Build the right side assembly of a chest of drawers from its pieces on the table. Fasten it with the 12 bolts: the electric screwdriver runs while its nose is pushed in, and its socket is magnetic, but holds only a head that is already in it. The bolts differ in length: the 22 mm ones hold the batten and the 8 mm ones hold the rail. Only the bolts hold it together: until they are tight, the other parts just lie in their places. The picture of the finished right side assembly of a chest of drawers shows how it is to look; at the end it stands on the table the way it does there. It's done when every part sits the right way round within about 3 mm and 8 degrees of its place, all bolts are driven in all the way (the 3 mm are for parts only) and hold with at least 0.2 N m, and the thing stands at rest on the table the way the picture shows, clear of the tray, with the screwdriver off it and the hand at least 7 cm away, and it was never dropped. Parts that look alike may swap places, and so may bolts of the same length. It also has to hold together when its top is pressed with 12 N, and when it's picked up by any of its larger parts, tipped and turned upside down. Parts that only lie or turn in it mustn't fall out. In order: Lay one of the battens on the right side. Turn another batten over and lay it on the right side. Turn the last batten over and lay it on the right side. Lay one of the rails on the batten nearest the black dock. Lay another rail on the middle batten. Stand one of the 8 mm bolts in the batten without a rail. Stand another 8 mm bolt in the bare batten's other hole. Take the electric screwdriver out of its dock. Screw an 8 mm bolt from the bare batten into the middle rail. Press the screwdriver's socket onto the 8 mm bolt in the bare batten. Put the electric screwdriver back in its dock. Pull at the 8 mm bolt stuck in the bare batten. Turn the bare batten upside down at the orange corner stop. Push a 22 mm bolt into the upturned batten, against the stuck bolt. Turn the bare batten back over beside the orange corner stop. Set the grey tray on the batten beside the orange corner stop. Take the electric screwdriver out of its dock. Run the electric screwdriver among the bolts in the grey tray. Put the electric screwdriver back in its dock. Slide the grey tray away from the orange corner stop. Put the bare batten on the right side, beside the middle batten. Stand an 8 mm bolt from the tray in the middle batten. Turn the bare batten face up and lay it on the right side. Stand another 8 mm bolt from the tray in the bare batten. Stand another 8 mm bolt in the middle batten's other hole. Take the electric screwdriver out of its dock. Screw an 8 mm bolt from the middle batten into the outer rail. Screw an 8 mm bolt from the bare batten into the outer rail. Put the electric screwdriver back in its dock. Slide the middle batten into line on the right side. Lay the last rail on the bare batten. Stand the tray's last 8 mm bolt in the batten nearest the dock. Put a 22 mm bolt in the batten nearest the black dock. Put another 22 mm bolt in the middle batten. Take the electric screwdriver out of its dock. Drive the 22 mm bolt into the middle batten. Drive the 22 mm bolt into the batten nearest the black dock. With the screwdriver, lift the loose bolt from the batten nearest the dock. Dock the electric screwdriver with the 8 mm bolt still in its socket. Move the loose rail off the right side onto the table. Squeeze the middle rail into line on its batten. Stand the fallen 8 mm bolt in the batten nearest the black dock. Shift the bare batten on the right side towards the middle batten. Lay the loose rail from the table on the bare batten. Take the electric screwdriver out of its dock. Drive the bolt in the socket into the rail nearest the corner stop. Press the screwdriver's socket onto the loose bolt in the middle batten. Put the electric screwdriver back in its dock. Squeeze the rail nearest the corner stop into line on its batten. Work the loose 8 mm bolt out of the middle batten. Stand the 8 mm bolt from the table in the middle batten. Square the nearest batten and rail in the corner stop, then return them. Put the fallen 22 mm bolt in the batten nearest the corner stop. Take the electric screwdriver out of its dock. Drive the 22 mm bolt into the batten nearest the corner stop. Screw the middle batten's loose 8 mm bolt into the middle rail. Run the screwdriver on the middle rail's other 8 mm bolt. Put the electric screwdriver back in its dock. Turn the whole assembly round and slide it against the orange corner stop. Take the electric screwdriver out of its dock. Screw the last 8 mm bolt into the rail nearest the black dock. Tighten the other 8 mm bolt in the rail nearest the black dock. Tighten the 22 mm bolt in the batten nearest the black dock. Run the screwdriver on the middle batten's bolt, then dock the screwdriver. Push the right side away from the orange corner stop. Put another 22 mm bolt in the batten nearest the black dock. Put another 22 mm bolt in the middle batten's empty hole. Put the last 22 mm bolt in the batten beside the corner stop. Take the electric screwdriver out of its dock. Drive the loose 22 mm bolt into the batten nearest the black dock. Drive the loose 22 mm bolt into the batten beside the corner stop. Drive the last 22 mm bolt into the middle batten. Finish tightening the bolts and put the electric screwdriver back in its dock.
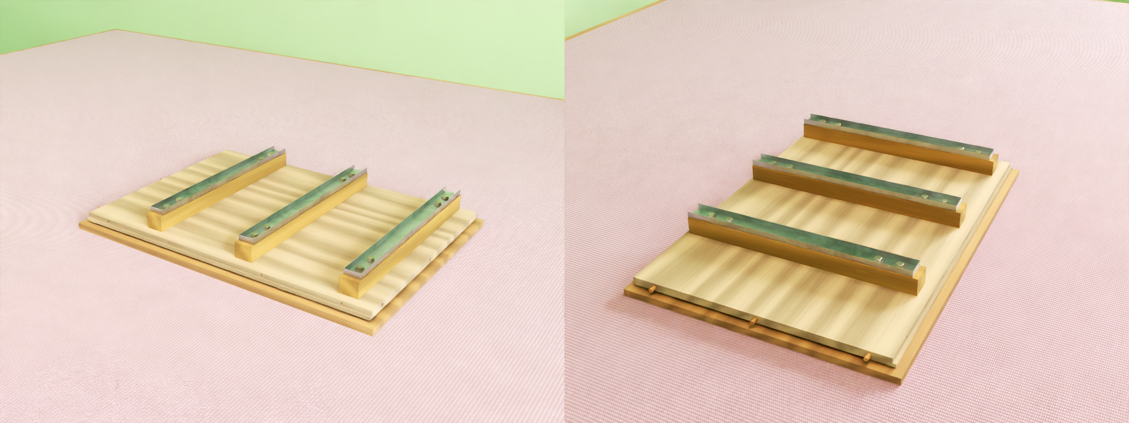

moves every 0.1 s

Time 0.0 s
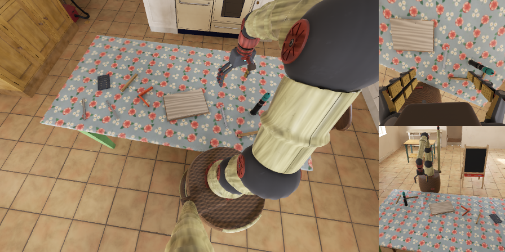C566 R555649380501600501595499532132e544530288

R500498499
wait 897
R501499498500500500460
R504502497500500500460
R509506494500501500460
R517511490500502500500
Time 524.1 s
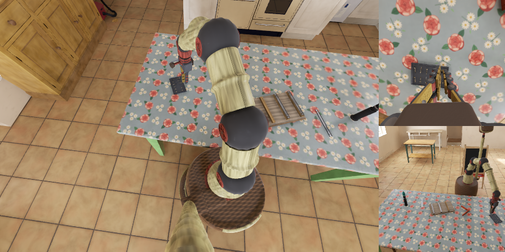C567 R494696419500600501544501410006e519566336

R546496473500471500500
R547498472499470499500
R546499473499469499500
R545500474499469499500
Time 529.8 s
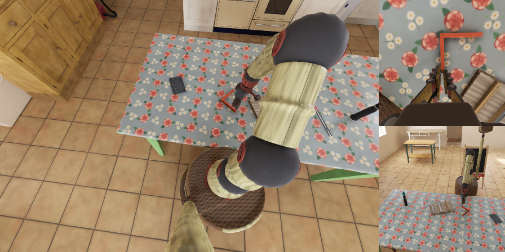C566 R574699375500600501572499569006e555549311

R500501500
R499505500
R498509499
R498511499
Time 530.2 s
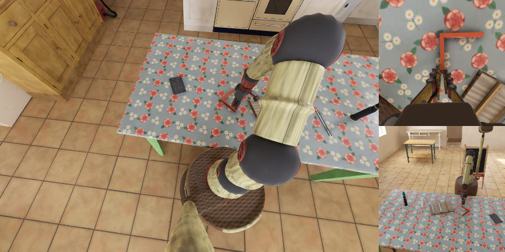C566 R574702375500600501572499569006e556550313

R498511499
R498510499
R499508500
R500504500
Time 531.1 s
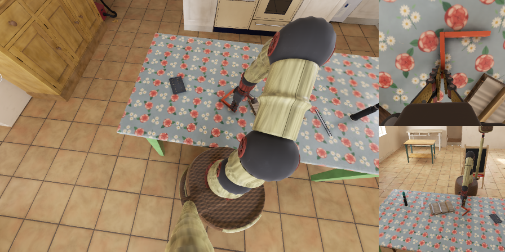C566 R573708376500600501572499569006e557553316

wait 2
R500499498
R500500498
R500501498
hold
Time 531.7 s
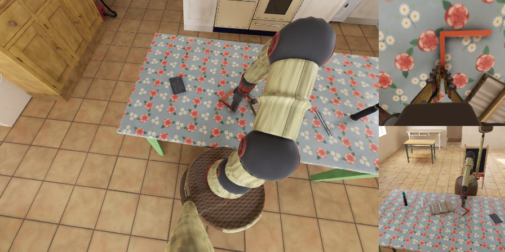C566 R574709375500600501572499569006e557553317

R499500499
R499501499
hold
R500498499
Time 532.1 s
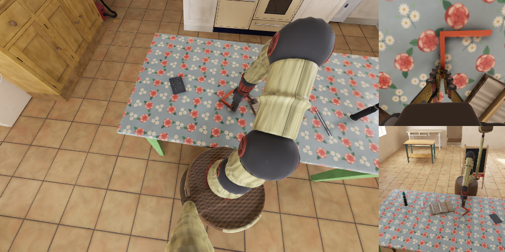C566 R573709376500600501572499569006e557554317

hold
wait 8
R500499499500500500514
R500499499500500500506
hold
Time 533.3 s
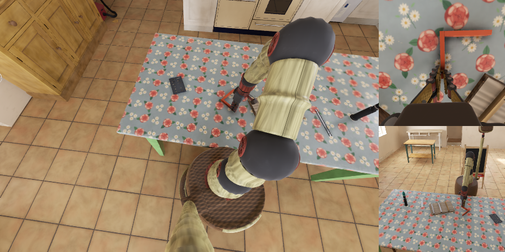C566 R574709375500600501572499569006e557554317

hold
hold
hold
hold
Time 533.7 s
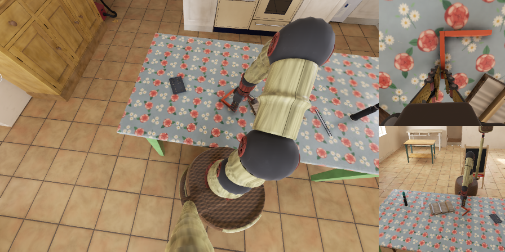C566 R574709375500600501572499569012e557554317

R499498499
R499496499500500499500
R499495499498500497500
R498494500495500495500
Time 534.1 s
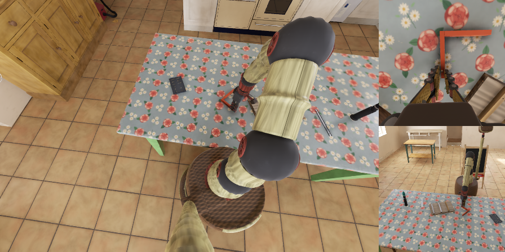C566 R573708375502600500572499569012e556553317

R497494501491500492500
R497494502487500488500
R497494502483501484500
R497495503480501481500
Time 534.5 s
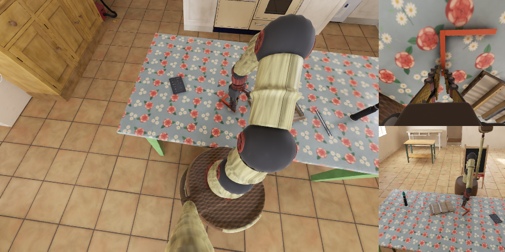C566 R573707376514598485572500569012e551557325

R497497503479500479500
R496499502478500479500
R496500501478501480500
R497501501478501480500
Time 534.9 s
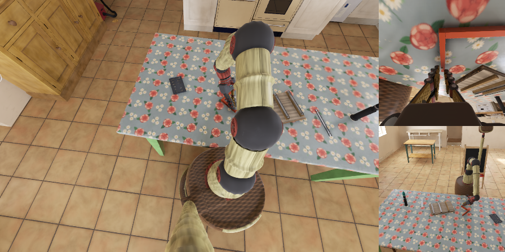C566 R571706377543577454573500568012e542571342

R497502500478500480500
R497504500479499480500
R498504500481500481500
R499504499483500484500
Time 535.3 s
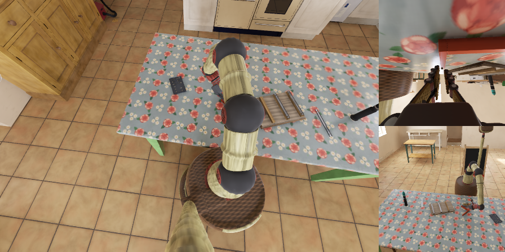C567 R571708378560550437573499568012e534594357

R499502498488500489500
R500501497492500493500
R500499498496500496500
R500499498498500498500
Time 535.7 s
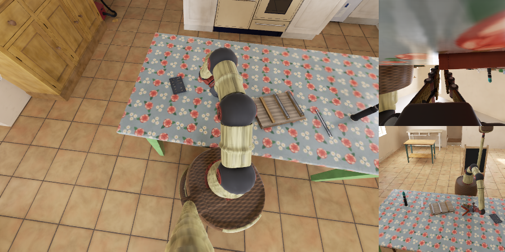C567 R571709377565529430573499568012e532605361

R500499499
hold
hold
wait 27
R501499499
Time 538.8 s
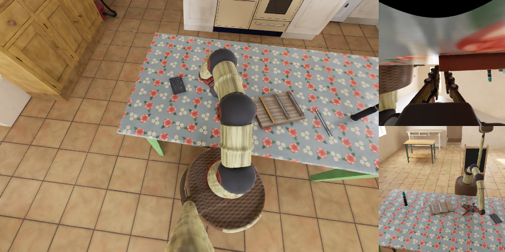C567 R571709378565528430573499568012e532606362

R501499498500501500500
R501499498
R501499499500501500500
hold
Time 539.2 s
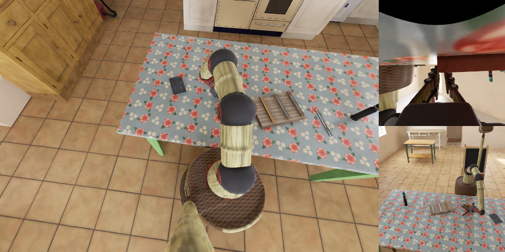C567 R571710378564528429574499567012e532607362

hold
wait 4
R500499498
R500500499
R500500499
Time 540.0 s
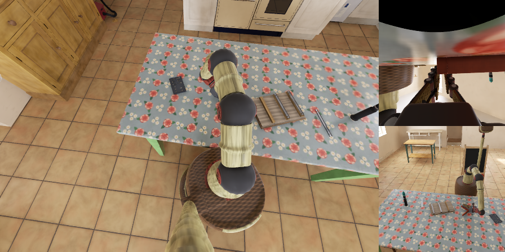C567 R571710378564528429574499567012e532607362

hold
R500500499
hold
hold
R500498499
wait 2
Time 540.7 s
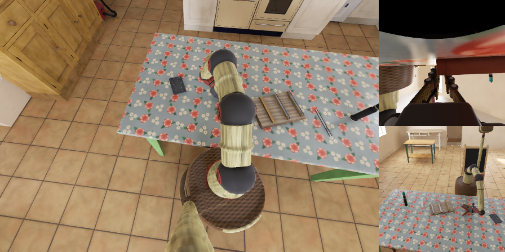C567 R571710378564528429574499567012e533607362

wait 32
R499498500
hold
hold
R500499499
hold
hold
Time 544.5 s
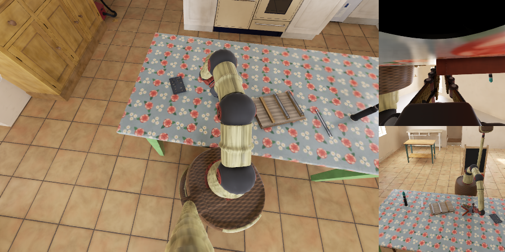C567 R571710378564528429574499567012e532608362

hold
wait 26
R500499499500500500494
hold
hold
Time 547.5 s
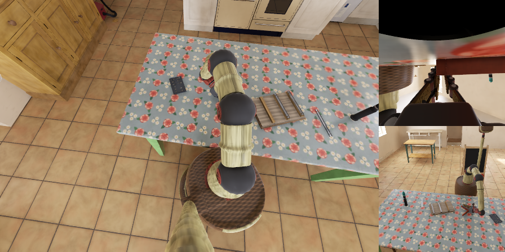C567 R571710378564528429574499567012e532608363

hold
hold
hold
R500498499501500500497
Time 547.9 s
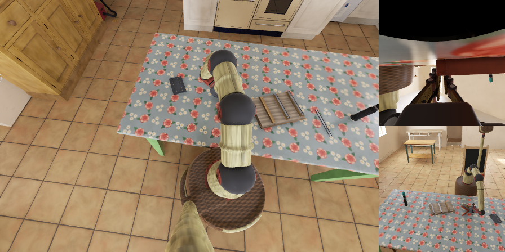C567 R571710378564528429574499567006e532608363

hold
hold
R500499499500500500500
hold
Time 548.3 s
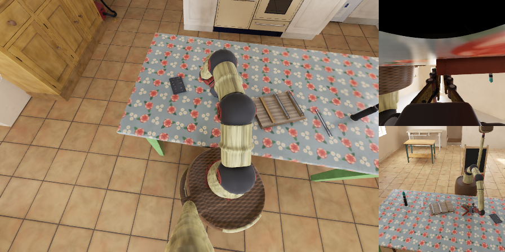C567 R571710378564528429574499567006e532608362

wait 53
R500497499
R500495499
R500490499
R501486499
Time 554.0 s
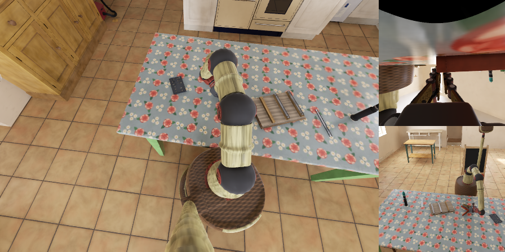C567 R571709378564528429574499567006e532606362

R501480499
R501475499
R504474499502500502500
R510476501506500505500
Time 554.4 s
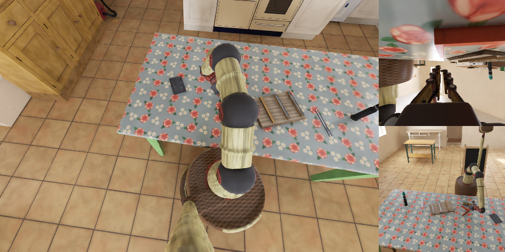C567 R572700378564530429574499567006e533598359

R519481504511500509500
R527487508516500514500
R536492511520500518500
R542495512523500520500
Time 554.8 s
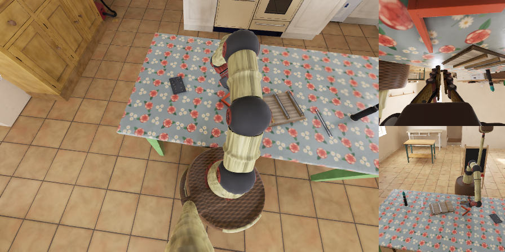C567 R583695381556556439574499567006e543580350

R545497512525500521500
R546498513525500522500
R546499513526500522500
R546500512526499522500
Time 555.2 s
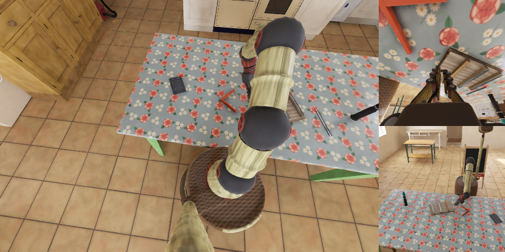C566 R600694387536585461575499566006e560564336

R544502511525499520500
R541504510523500518500
R534507507518500515500
R525510504514500511500
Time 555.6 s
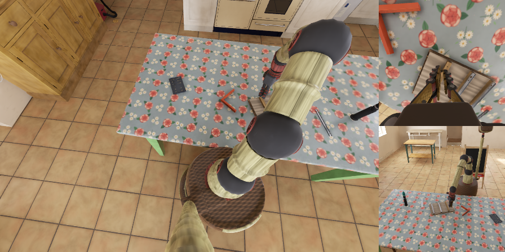C566 R620696393507600495575498566006e576560326

R513512502509500507500
R504512501
R499510500
R498507499
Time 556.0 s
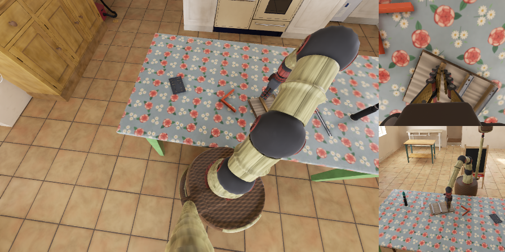C566 R624702394500600503575498566006e581563325

R499503499501500500500
hold
R500499499
R499499499
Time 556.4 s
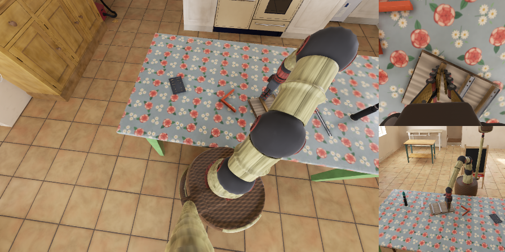C566 R624703394500600503575497566006e581564326

R499499499
hold
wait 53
R500498498
R500499497
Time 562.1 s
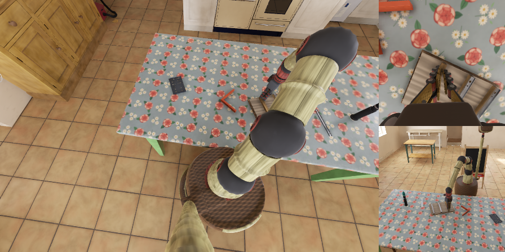C566 R624703394500600503575497566006e581564325

R500500496
R500501496
R501500496
R501500497
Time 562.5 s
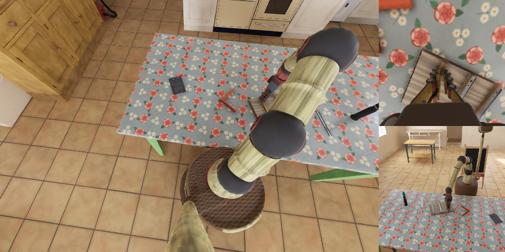C566 R624704392500600503575497566006e582564325

R500499497
hold
hold
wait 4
R499499499
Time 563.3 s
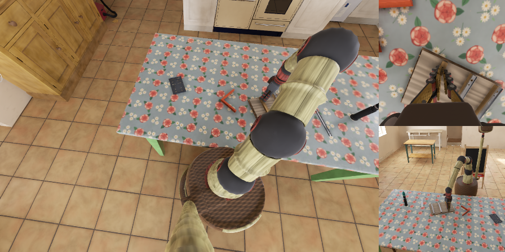C566 R624705392500600503575497566006e582564325

R499500499
hold
R500499499
R500499499
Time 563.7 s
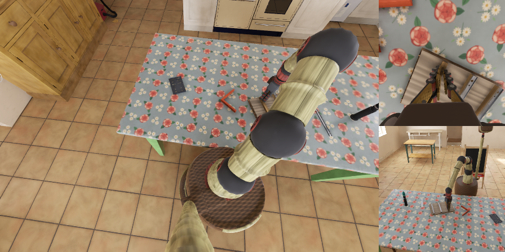C566 R624705392500600503575497566006e582564325

R500500499
hold
R499498499
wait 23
R500498499
R500497499
R500497500
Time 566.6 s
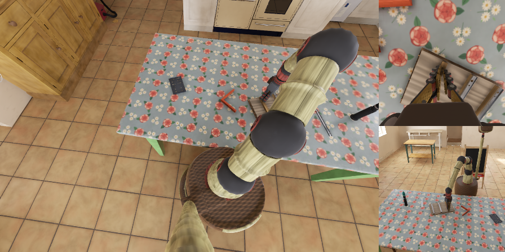C566 R624705392500600503575497566006e582564325

R499497501
R499497502
R499498503
R499499502
